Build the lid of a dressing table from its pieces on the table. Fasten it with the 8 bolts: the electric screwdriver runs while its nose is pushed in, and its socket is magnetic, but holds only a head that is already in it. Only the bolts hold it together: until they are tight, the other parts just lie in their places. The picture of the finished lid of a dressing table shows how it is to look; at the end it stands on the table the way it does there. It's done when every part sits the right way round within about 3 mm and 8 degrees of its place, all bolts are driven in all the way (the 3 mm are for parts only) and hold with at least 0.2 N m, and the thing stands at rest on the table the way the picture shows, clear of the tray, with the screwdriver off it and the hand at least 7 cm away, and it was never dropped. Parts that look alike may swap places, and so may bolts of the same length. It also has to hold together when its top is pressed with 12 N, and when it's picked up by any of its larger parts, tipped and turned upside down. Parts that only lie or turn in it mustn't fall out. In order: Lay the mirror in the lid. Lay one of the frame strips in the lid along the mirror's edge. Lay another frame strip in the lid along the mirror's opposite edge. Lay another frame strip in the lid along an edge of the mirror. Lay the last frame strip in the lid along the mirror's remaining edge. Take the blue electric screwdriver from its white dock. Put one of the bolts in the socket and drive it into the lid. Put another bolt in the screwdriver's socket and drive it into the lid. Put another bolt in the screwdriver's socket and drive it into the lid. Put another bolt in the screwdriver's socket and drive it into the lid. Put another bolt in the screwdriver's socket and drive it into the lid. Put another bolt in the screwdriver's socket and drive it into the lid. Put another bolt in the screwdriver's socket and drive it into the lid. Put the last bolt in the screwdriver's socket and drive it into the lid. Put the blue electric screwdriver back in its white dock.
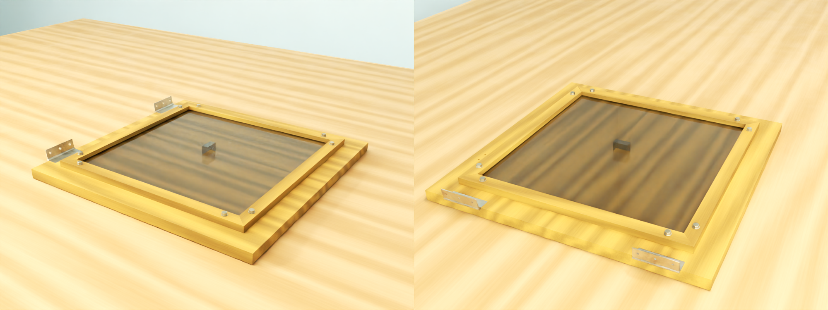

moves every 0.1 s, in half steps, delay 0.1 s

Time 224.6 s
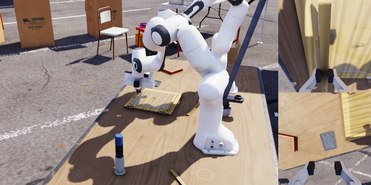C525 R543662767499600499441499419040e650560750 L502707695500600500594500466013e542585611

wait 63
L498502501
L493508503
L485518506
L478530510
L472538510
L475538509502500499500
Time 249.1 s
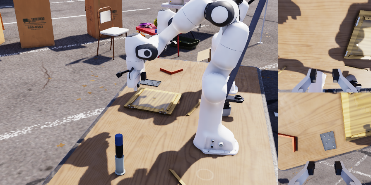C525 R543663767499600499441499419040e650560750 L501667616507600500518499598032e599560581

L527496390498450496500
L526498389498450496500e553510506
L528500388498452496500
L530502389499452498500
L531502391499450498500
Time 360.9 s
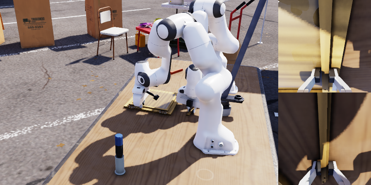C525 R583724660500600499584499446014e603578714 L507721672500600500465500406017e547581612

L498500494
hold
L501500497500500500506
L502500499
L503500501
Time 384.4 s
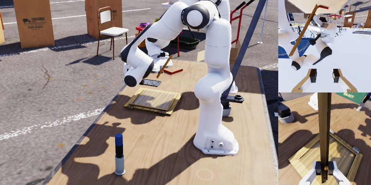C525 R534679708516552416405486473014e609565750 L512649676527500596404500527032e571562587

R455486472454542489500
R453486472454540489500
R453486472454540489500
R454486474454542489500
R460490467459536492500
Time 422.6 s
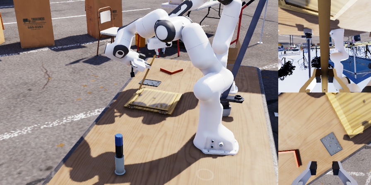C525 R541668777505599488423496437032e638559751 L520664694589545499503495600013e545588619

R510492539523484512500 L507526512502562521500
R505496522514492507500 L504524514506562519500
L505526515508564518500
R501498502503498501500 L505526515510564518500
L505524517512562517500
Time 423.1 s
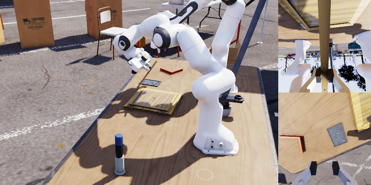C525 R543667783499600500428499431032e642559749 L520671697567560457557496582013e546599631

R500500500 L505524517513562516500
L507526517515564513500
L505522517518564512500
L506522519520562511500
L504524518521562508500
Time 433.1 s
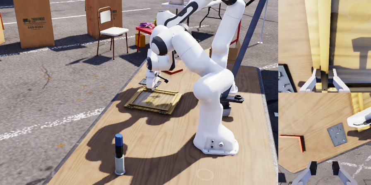C525 R543667783499600500428499431032e642559749 L528719730502600499465500406013e544603633

L500508500
hold
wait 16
L499502498
L498502496
L498502494
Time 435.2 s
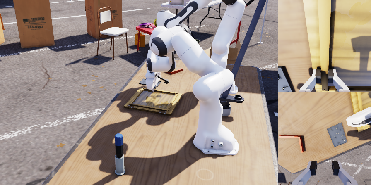C525 R543667783499600500428499431032e642559749 L528720729502600499465500406013e544604633

L498502496
hold
L501500497
L500498496500500500515
L499498498500500500504
hold
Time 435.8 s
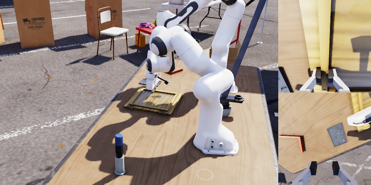C525 R543667783499600500428499431032e642559749 L528720728502600499465500406021e544603632

L500502500
hold
L499502498
hold
L499502498
L498500496
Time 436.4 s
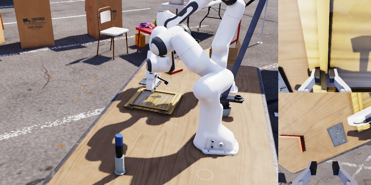C525 R543667783499600500428499431032e642559749 L528720728502600499465500406017e543603632

hold
L499500498
L501502502
L500502504
L501500506
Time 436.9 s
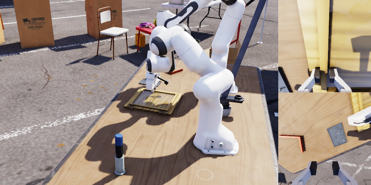C525 R543667783499600500428499431032e642559749 L528720728502600499465500406017e543604632

L501498506
hold
L500502500500500500507
L499502498
L498500496
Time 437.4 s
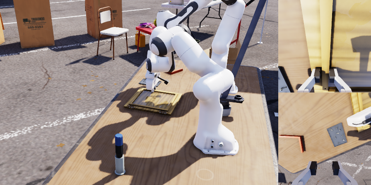C525 R543667783499600500428499431032e642559749 L527720729502600499465500406017e544604633

hold
hold
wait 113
R497500499500500500478 L500498500
R493506499 L500490500
R485514496500496500500 L500476500500500500538
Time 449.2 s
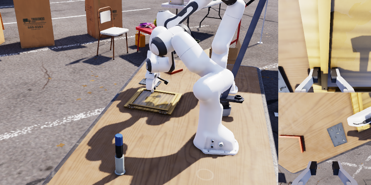C525 R543667783499600500428499431031e641559750 L527720729502600499465500406024e544603632

R473528492500492500500 L499454492500498500500
R462540488500488500500 L498440479500492500500
R449552483500486500500 L490446456500480500500
R439560481501484502500 L485462435500470500500
R433566477501482502500 L479474416500460500500
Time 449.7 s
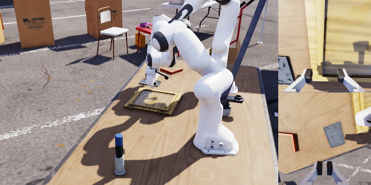C525 R533677780500600500435499424009e625561754 L526708722501600500474500403062e546591624

R433566477500482500500 L476480406499454498500
R440560482500482500500 L474484396497450499500
R451550488501486502500 L473482392497450499500
R466534491501490502500 L475478393499452498500
R480520494501494502500 L475476393499450498500
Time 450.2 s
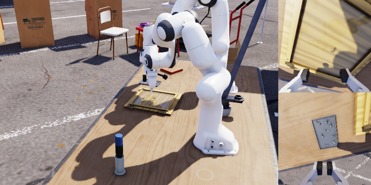C525 R518692776500600500446500416009e606567758 L520703697501600501517501401062e552577610

R490506498 L476478390498450501500
R497502499 L475480387498450501500
L473482387497452499500
L473480394497452499500
L475478397497450499500
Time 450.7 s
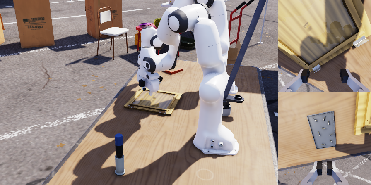C525 R516694775499600500448500415009e604568758 L514697668501600501558501418062e563567597

L477476397499450498500
L477474397499450498500
L476474399498450501500
L477474397498450501500
L478476394497452499500
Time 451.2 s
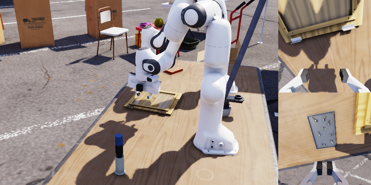C525 R516694775499600500448500415009e604568758 L508691642500600502588501452062e577561589

L477478392497452499500
L478482394497450499500
L476478395498450501500
L476476395498452501500
L478474394500452500500
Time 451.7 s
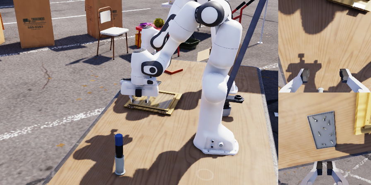C525 R516694775499600500448500415009e604568758 L502685614500600502600501495062e588560583

L480478393499450498500
L477480392497450499500
L475482391497450499500
L474480396498450501500
L477476397498450501500
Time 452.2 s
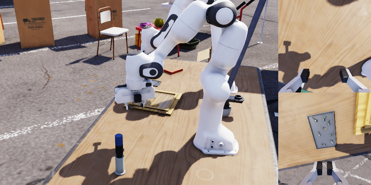C525 R516694775499600500448500415009e604568758 L496680586500600502592500540062e591559580

L478476394498452501500
L475476391497452499500
L471478393497450499500
L470478395498450501500
L472478395500450500500
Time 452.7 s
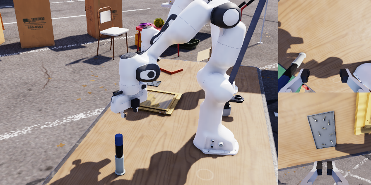C525 R516694775499600500448500415009e604568758 L490674559499600501565500576062e588559577

L472478395499452498500
L473480394497452499500
L477480397498452501500
L479480407498458501500
L481480421498464501500
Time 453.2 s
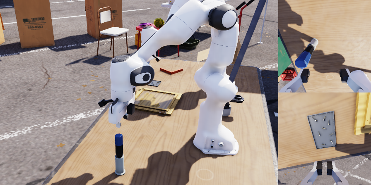C525 R516694775499600500448500415009e604568758 L484668532499600501526499597062e579560572

L487486445498476501500
L493494464500486500500
L495500485500494500500
hold
hold
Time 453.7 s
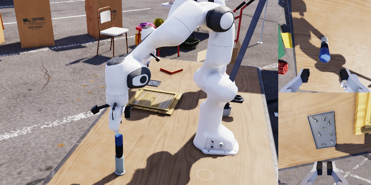C525 R516694775499600500448500415009e604568758 L481666521499600501510499600062e576561569

hold
hold
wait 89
R500500500500498500500 L500500500500498500494
R502504499500490500500 L502506499500494500500
R505508496500480500500 L502516499500488500500
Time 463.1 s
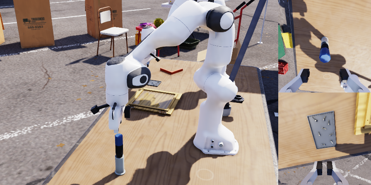C525 R516694775499600500449500414009e604568758 L481666521499600500509500600056e576561569

R509518492500462500500 L500532500500478500500
R513524490500444500500 L499542503500472500500
R518530486500434500500 L501542502500474500500
R520530485498428501500 L501536502500480500500
R521532484500426500500 L502532499
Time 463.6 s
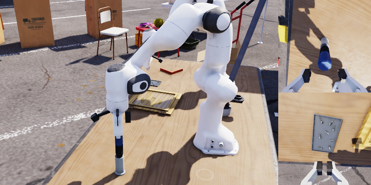C525 R519699772499600500492500400009e603569759 L481674521499600500489500599056e571562567

R519532488500428500500 L500530500
R518530486500428500500 L502526499500500500500
R517528488500432500500 L501524502
R514528487500446500500 L501522502
R511532491500462500500 L501520502500500500460
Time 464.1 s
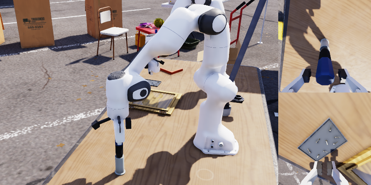C525 R524707769499600500554501416009e600571762 L481682521500600500486500599056e567564566

R506530493498480501500 L501510502500500500460
R503526497 L500504500500500500460
R500514500500500500500 L500500500500500500460
R500504500 L500500500500500500466
hold
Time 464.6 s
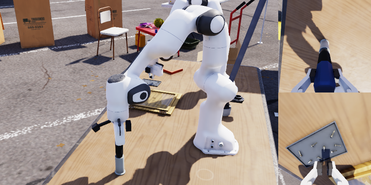C525 R525713768499600500565500424009e596573763 L482684521500600500486500599033e566564565

hold
hold
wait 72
R498510501 L500490500
R499524503 L500478500
R501532502 L502454499
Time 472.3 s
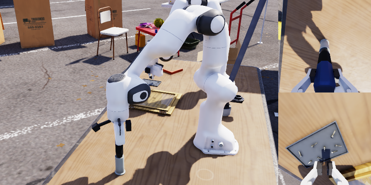C525 R525715768499600500565500424009e594575764 L482682521500600500486500599032e567563566

R502532504 L500430496
R501526502500498500500 L498418496500508500500
R500522500 L497418499500518500500
R497514499 L498422501500524500500
R499512498 L498422501500524500500
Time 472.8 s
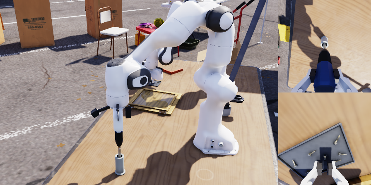C525 R525722768500600500565500424009e589578765 L482663521500600500497500600032e578561570

R499508498 L503432516500524500500
R501508497 L508444538500524500500
L513462566500524500500
R500504500 L517476589500524500500
L519486605500524500500e552500534
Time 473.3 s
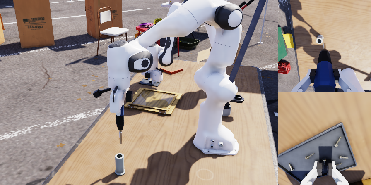C525 R525723768500600500565500424009e588579765 L484651534499600500519500598032e589559575

L523486612500524500500
R500502500 L523486614500524500500
L523488612502526499500
L521490609502526499500
L520488607502524499500
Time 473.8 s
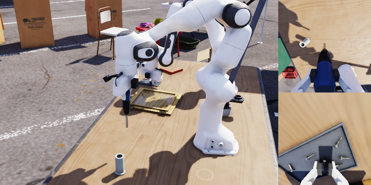C525 R525724768500600500565500424009e588580765 L490649563500600500541500591032e603560582

L521486609500524500500
L523484608500524500500
L519484609502526499500
L516484611502526499500
L516486611502524499500
